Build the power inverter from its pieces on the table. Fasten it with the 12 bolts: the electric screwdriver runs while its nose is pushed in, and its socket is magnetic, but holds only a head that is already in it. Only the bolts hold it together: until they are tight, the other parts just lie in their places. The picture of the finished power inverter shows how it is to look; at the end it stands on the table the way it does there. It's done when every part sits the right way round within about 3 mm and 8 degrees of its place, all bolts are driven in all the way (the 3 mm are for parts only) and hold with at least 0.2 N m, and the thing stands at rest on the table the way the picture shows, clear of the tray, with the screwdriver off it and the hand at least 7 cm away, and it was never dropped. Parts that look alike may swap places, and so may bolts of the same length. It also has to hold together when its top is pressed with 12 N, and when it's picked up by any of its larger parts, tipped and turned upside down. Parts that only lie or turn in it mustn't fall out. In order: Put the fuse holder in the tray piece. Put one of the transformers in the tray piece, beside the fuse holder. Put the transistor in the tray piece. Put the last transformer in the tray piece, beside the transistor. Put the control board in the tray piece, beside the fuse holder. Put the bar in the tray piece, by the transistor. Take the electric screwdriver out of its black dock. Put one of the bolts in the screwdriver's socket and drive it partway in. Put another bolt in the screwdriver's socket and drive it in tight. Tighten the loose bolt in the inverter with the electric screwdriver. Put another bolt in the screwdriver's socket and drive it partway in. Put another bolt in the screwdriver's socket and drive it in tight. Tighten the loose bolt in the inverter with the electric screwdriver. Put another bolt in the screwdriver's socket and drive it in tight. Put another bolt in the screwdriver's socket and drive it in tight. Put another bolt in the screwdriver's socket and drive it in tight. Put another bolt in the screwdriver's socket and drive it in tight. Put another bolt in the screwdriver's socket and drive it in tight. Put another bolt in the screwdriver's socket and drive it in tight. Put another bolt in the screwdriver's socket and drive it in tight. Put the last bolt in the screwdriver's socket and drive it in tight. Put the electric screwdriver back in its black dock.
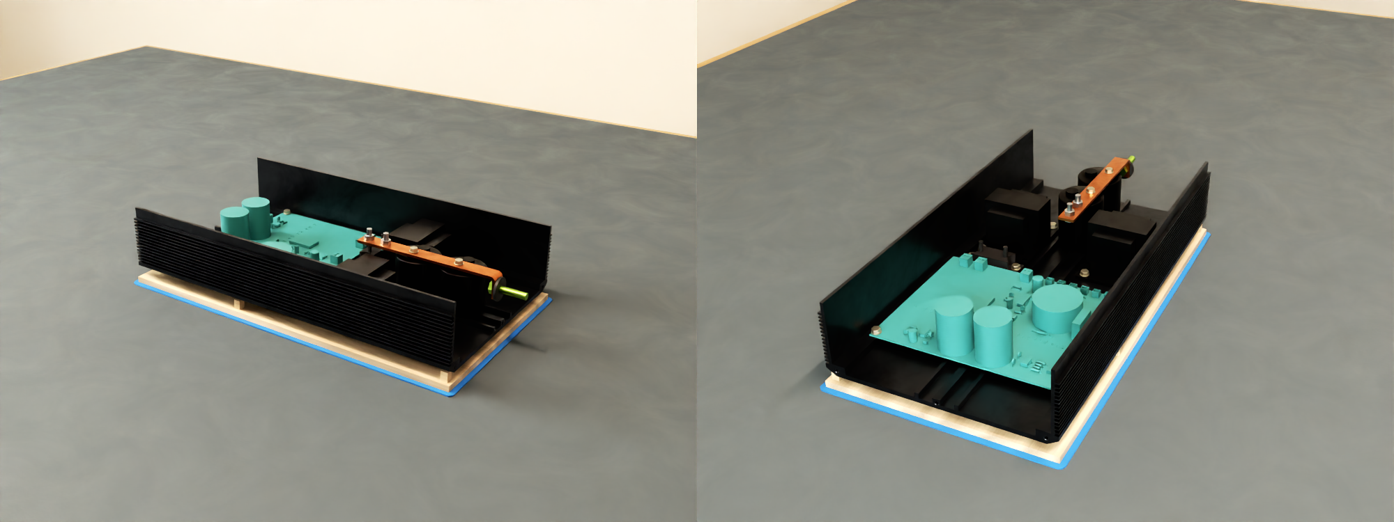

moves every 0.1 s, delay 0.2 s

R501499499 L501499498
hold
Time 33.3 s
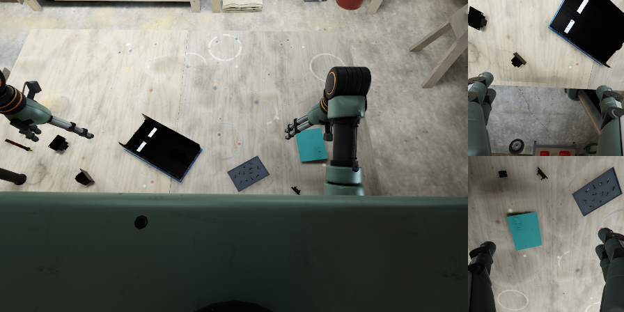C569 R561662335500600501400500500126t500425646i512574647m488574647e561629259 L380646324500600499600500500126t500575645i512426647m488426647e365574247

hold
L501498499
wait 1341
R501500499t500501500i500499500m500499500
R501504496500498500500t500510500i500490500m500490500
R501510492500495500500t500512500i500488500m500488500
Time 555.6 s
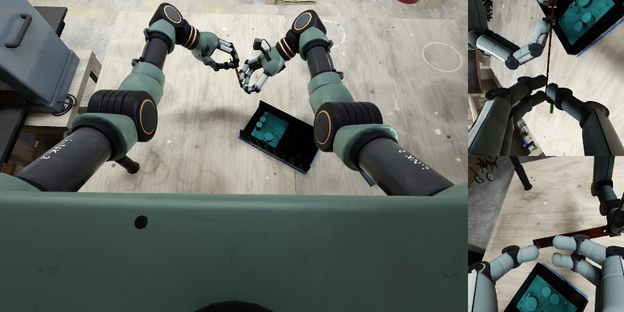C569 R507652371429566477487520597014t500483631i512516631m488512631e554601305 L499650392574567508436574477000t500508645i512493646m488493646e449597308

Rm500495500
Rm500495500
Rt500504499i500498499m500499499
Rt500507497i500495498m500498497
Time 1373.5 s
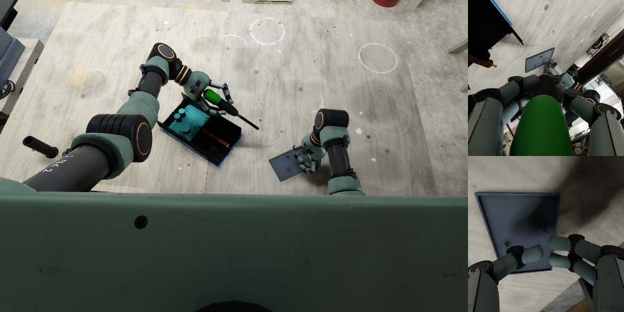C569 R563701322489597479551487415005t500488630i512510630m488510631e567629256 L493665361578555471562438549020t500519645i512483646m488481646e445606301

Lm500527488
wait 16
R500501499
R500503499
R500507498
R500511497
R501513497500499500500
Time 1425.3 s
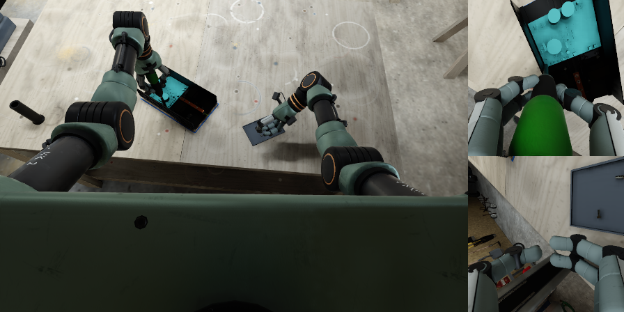C569 R525687347437571470565570529008t500487629i512512631m488512631e561616290 L431670385496600499586504552020t500519645i512484646m488481646e437602306

hold
hold
hold
hold
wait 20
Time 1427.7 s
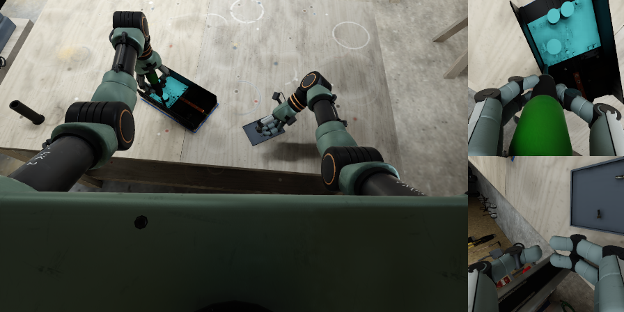C569 R525687347437571470565570529008t500487629i512512631m488512631e561616290 L431670385496600499586504551020t500519645i512484646m488481646e437602306

hold
hold
hold
hold
hold
hold
hold
hold
hold
Lm500527488
hold
hold
hold
hold
hold
hold
hold
hold
hold
Li500523489
hold
hold
L500504497
hold
hold
hold
hold
hold
hold
hold
hold
hold
Li500523490
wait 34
Rt500502500i500498500m500498500
R502500499503497500500t500503499i500498499m500498499
R504501499508493500500t500504498i500497498m500497498 L500503497
R509502499515486501500t500500501i500499500m500499500 L500499498
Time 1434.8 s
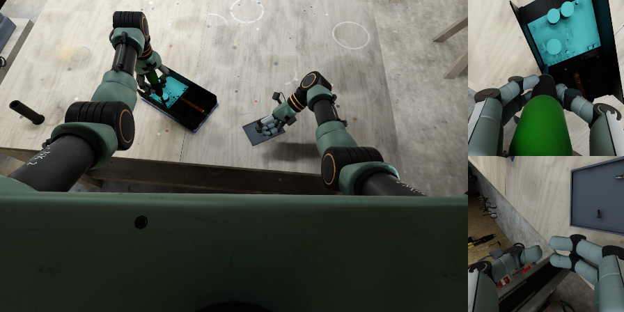C569 R525687347437572470565570531005t500488629i512511631m488511631e561616289 L431670385496600499586504551020t500519645i512484646m488481646e437602306

R513504500521479501500t500499501i500500501m500500501 L501495498
R517505501525474500500 L501487498
R518506501527471500500 L502478498
R519505501527468499500 L505469497501501498500
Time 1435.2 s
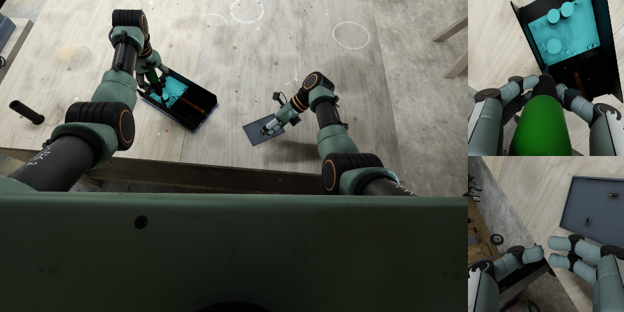C569 R531689347444579475550556566004t500489629i512510631m488510631e562619285 L431668384496600498586505551020t500519645i512484646m488481646e437602305

R519505500526467498500 L510471494502502496500
R519505501525467498500 L519480492504503491500
R519507501525465497500 L530490490505505486500
R518507501523465496500 L538499487506505483500
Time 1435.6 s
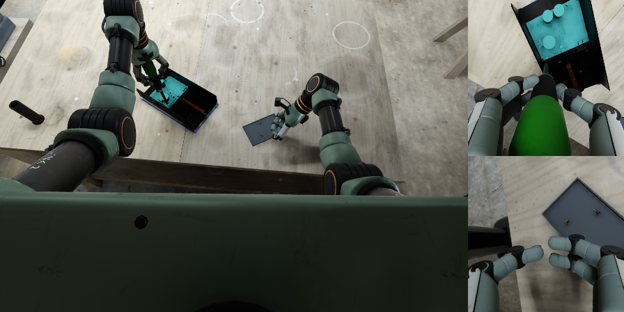C569 R539692349456588483509522597005t500489629i512510631m488510631e563622280 L436657383503600502587496549020t500519645i512484646m488481646e437606302

R518507500522464495500 L544504485507505480500
R518506500520463494500 L545506483508504478500
R518506500519463493500 L545506483508503478500
R517506500517463493500 L544506484508502478500
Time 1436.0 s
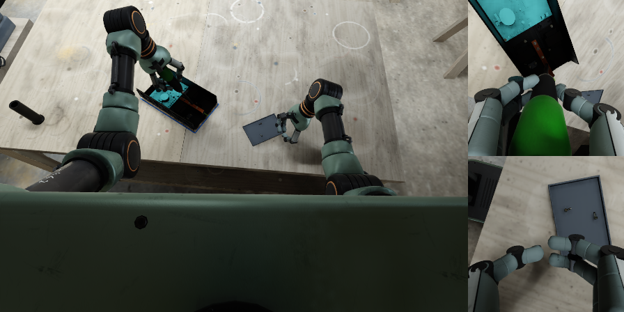C569 R547695350469595493456492590005t500489629i512510631m488510631e564624275 L455659377531594511585467541020t500519645i512484646m488481646e438615291

R518507500516462492500 L545506485507501478500
R518507501515462490500 L545507485507499478500
R518506501514462489500 L544507485507498478500
R516505500512465490500 L539507485506497480500
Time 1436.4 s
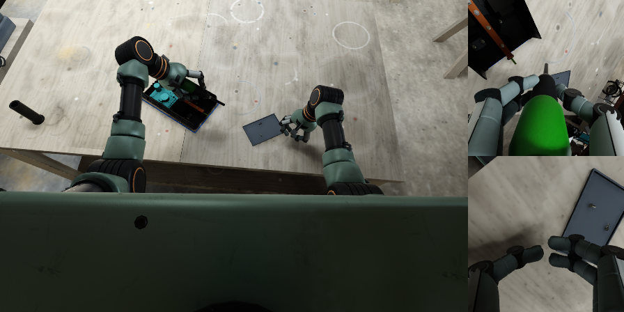C569 R555698351482598503414483548005t500489629i512510631m488510631e564626271 L475662372560578520570437534020t500519645i512484646m488481646e441622279

R514505500510469491500 L535506487505497482500
R509503500507478493500 L525504491504497487500
R506502500504487495500 L515502494502498492500
R502500500502494498500 L506500497501499496500
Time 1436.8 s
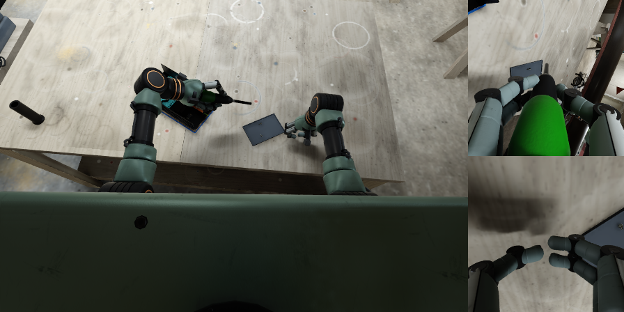C569 R561701352491599512401491504005t500489629i512510631m488510631e564627267 L490665367576558529550419531020t500519644i512483646m488480646e445626270

hold
hold
R500499498 Li500523489
hold
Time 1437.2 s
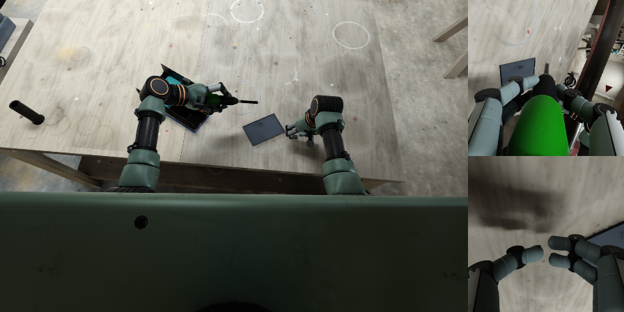C569 R562701352492599513400492498005t500489629i512510631m488510631e564627266 L492665367578555530547417531020t500519644i512483646m488480646e445627269

hold
B501504500
B503515500
B505531500
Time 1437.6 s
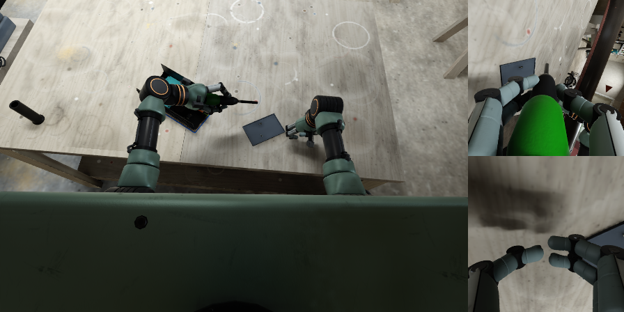C569 R561701352492599513400492499005t500489629i512510631m488510631e564627266 L492665367578555530547417531020t500519644i512483646m488480646e445627269

L495499500 B508544500
B509552500
B510554500
B508547500
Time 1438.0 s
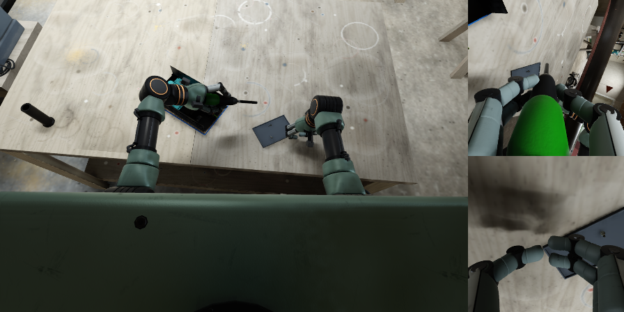C569 R561701352492599513400492499005t500489629i512510631m488510631e563627267 L491665367578555530547417531020t500519644i512483646m488480646e444627270

R505500498500500500500 Lm500528487 B507537500
R506500498 B504522500
hold
hold
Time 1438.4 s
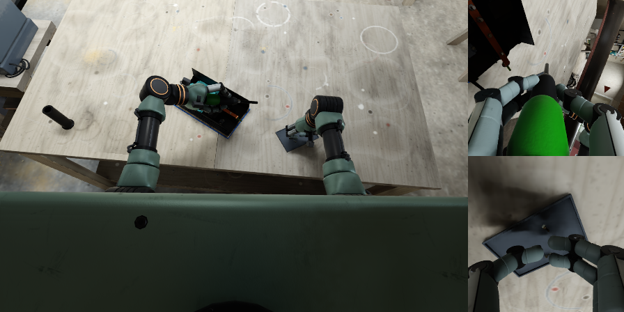C569 R563701351493599513400493499005t500489629i512510631m488510631e567627266 L493665366578555530546417531020t500519644i512483646m488480646e448627269

hold
hold
hold
hold
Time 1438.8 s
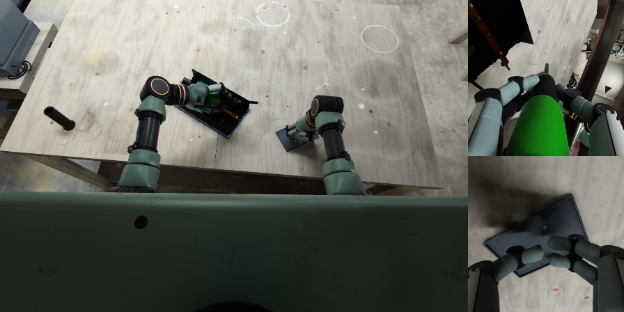C569 R561701352492599513400492499005t500489629i512510631m488510631e563627267 L492665367578556530547417531020t500519644i512483646m488480646e444627269

hold
hold
hold
hold
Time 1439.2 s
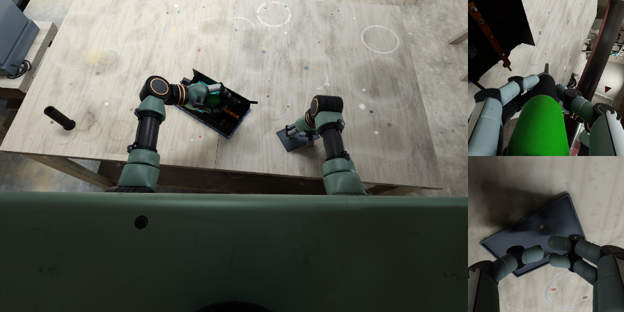C569 R562701352493599513400493499005t500489629i512510631m488510631e565627266 L492665367578555530547417531020t500519644i512483646m488480646e446627269

hold
hold
hold
hold
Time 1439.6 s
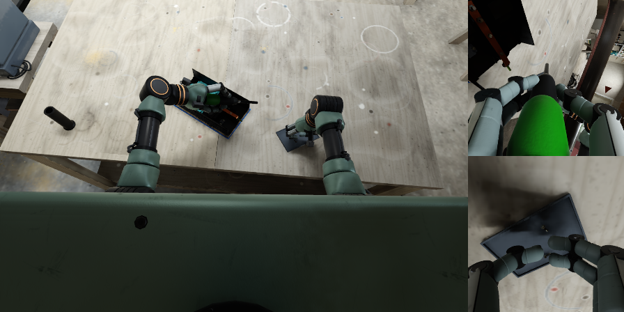C569 R562701352493599513400493499005t500489629i512510631m488510631e564627267 L492665367578555530547417531020t500519644i512483646m488480646e445627269

hold
hold
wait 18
R499502499
R499505498
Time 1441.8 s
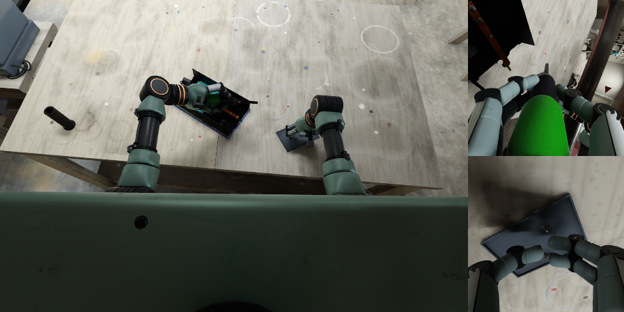C569 R562701352493599513400493499005t500489629i512510631m488510631e564627267 L492665367578555530547417531020t500519644i512483646m488480646e445627269

R499510498500499500500 Lt500471485
R498514498
R498513498
R499510498501499500500
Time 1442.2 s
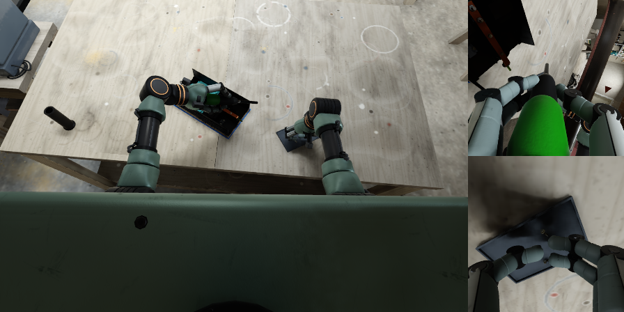C569 R561706352492599512400493498005t500489629i512510631m488510631e564627268 L492665367578555530547417531020t500519644i512483646m488480646e445627269

R499507498
R499503499
hold
R500499499
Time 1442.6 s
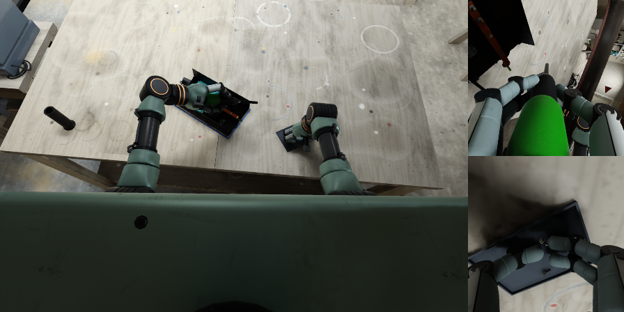C569 R561709351492599513400493497005t500489629i512510631m488510631e564627268 L492665367578555530547417531020t500519644i512483646m488480646e445627269

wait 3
R500500499
R500502499
R500503499
R500503499
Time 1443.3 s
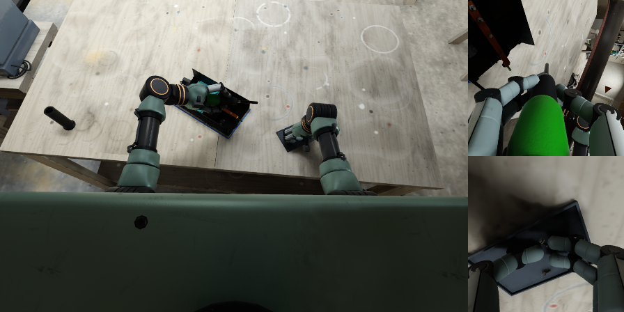C569 R561710351492599513400493497005t500489629i512510631m488510631e564627269 L492665367578555530547417531020t500519644i512483646m488480646e445627269

Rt500505500i500495500m500495500
Ri500496501
Ri500496501m500495500
R500501498t500499500i500501501m500499499
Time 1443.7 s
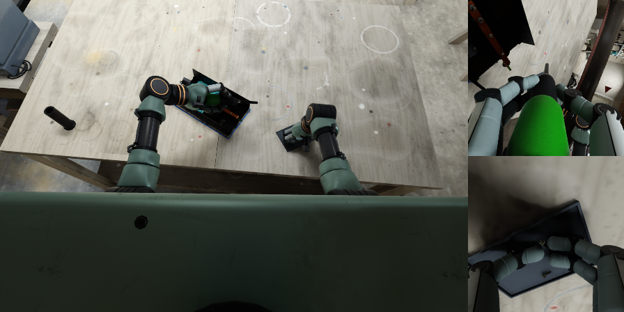C569 R561711352492599513400493497000t500491629i512508630m488508631e564626269 L492665367578555530547417531020t500519644i512483646m488480646e446627270

Rt500502499i500498500m500497498
Rt500505497i500496499m500495497
Rt500506496i500495498m500494497
Rt500503498i500497499m500497498
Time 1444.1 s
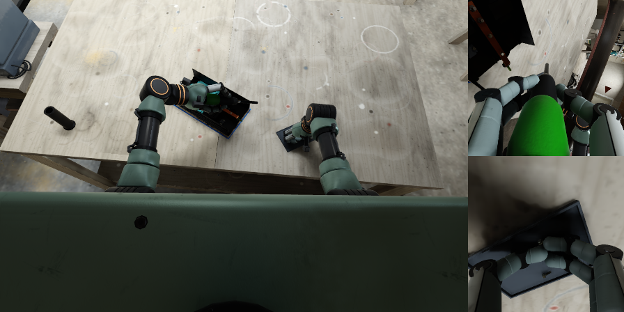C569 R561711352492599513400493497000t500494628i512505629m488505630e564627269 L492665367578555530547417531020t500519644i512483646m488480646e445627269

Rt500501500i500499501m500499500
hold
hold
R500498498i500499500
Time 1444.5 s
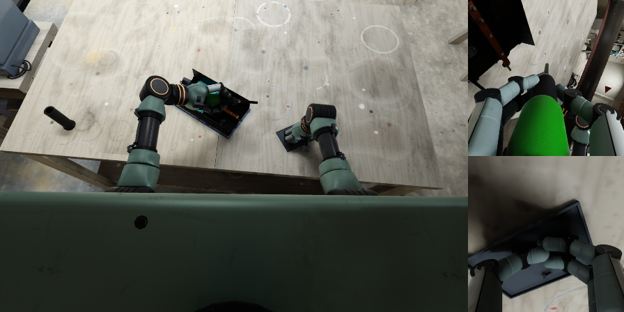C569 R561711352492599513400493497000t500495628i512504629m488503630e564627269 L492665367578555530547417531020t500519644i512483646m488480646e445627269

R500494499
R500487499t500502499
R500481499
R500478498
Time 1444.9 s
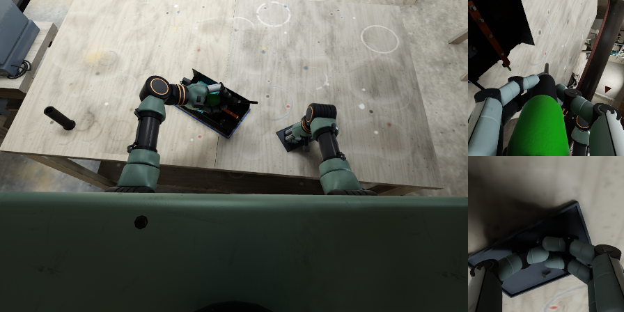C569 R561709351492599513400493497000t500494628i512504630m488503630e564627268 L492665367578555530547417531020t500519644i512483646m488480646e445627269

R499478498 Lm500528486
R499484499
hold
hold
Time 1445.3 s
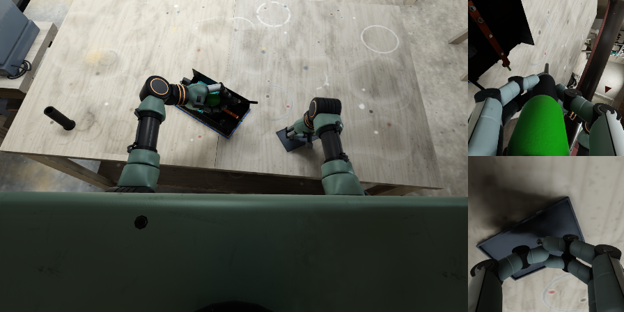C569 R561700351492599513400493497000t500495628i512504630m488503630e564628265 L492665367578555530547417531020t500519644i512483646m488480646e445627269

R500499499
hold
hold
hold
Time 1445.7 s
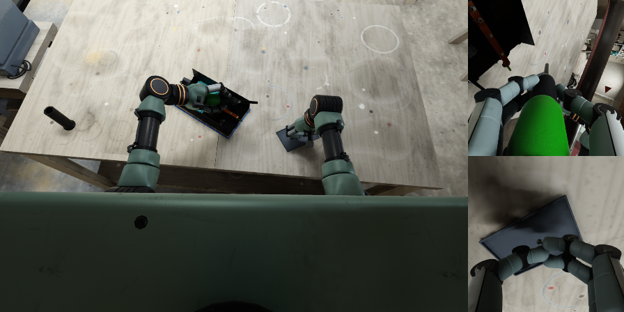C569 R561700351492599513400493497000t500495628i512504630m488503630e564628265 L492665367578555530547417531020t500519644i512483646m488480646e445627269

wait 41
R499499500500502501500
R497498503499507503500
R494496507499516507500
R489495512498525511500
R485495515497532515500
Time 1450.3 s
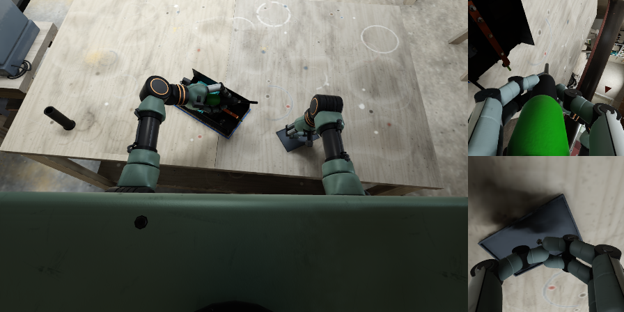C569 R560700353490599513401489505000t500495628i512504630m488503630e564627267 L492665367578555530547417531020t500519644i512483646m488480646e445627269

R484495517495536517500
R483494518493539518500
R482493518492539519500
R482493517490538519500
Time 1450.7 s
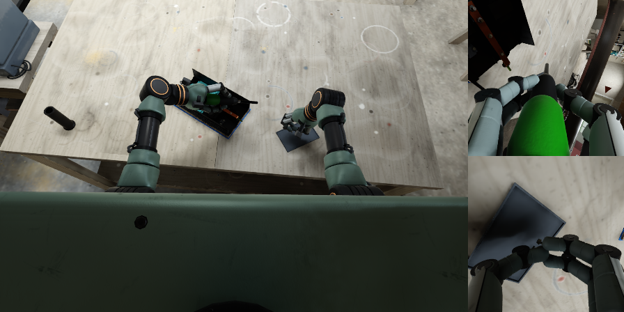C569 R553698360475596515420470552000t500495628i512504630m488503630e565625274 L492665367578555530547417531020t500519644i512483646m488480646e445627269

R482494517489538519500
R483495517488537518500
R483494517486537519500
R483493517485536519500
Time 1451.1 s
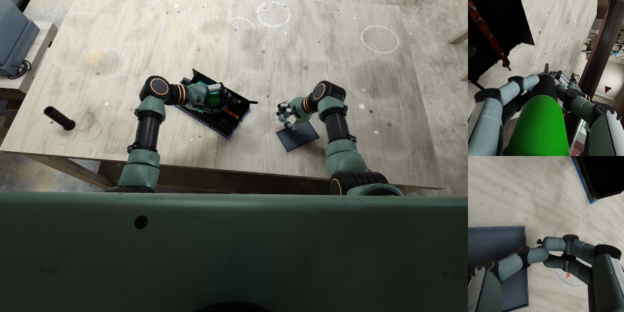C569 R545696368459589520472467590000t500495628i512504630m488503630e566622280 L492665367578555530547417531020t500519644i512483646m488480646e445627269

R483494517484536520500
R484495516484534519500
R486495513486529517500
R488495510488523514500
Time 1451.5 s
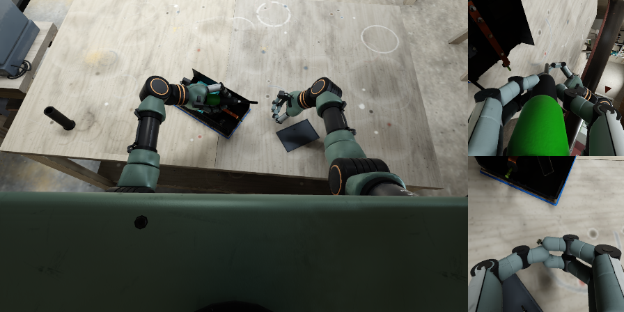C569 R537694376447581526530489595000t500495628i512504630m488503630e565618286 L492665367578555530547417531020t500519644i512483646m488480646e445627269

R492496505492515509500
R496497502496508505500
R498499499
hold
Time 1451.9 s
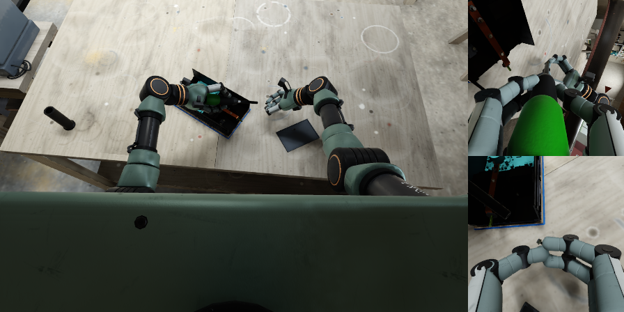C569 R533692380441575530557511582000t500495628i512504630m488503630e564616289 L492665366578555530547417531020t500519644i512483646m488480646e445627269

hold
hold
hold
hold
Lt500471486
hold
hold
hold
hold
hold
hold
hold
hold
hold
hold
hold
hold
hold
hold
hold
Lm500529486
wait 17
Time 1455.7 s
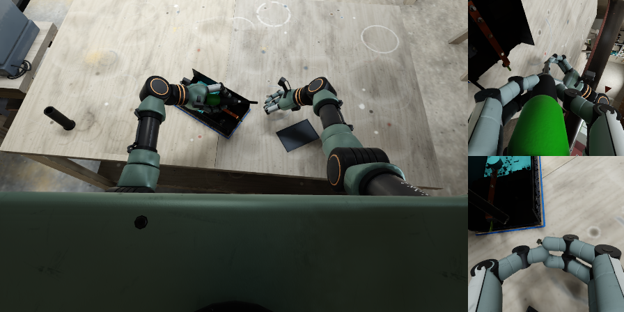C569 R533692380441575531557512581000t500495628i512504630m488503630e564616289 L492665367578555530547417531020t500519645i512483646m488480646e445627269

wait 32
R498497498 L499498499499499499500
R495495497500501499500 L499498499496497499500
R490493495 L500498499493495498500
R486491494500501498500 L500498499490494496500
R486491494 L499499499491495496500
R489492495 L499499499494496498500
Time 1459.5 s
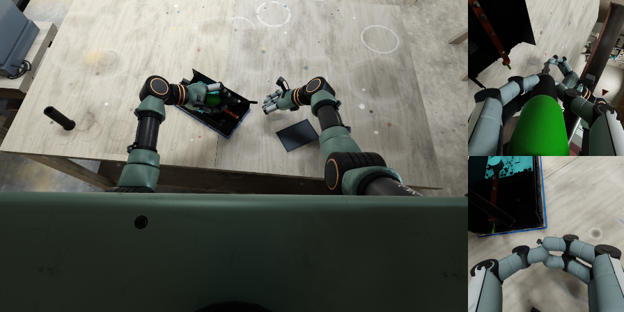C569 R530690379442575531558512580000t500495628i512504630m488503630e561619285 L492665367578555530543419540020t500519645i512483646m488480646e445626269

R492494496 L500498499497497499500
R496495497
Lm500529485
hold
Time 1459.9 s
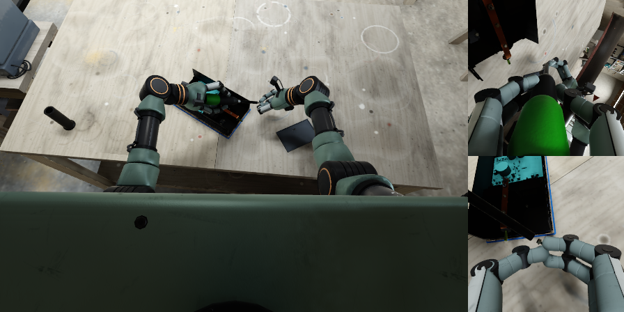C569 R526688378443576531559511580000t500495628i512504630m488503630e559621282 L492665367578555529538421549020t500519645i512483646m488480646e445626269

hold
hold
R500498498
hold
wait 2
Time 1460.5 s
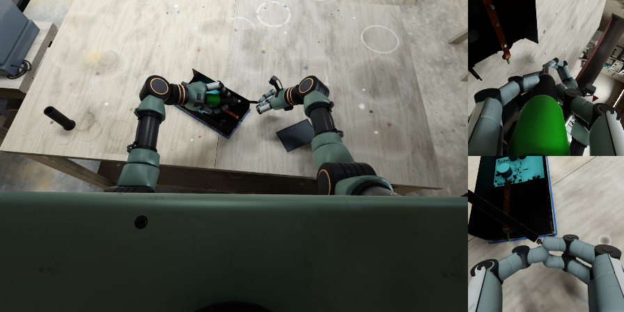C569 R525688377443576531559511580000t500495628i512504630m488503630e559621282 L492665367578555529538421548020t500519645i512483646m488481646e445626269

hold
hold
hold
hold
hold
hold
R500499499
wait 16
R498498499
R497498499
R497498499
hold
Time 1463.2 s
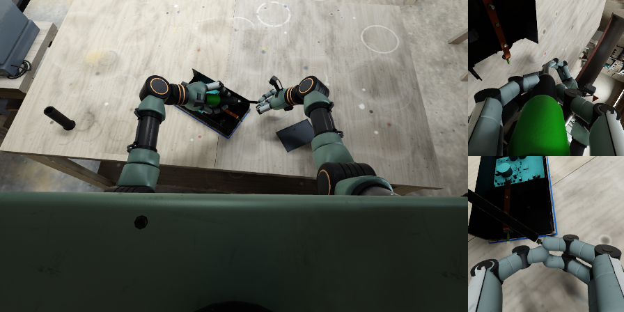C569 R525688378443576531559511580000t500495628i512504630m488503630e559621282 L492665367578555529538421548020t500519645i512483646m488481646e445626269

R499498498
R499499498
R498499498
hold
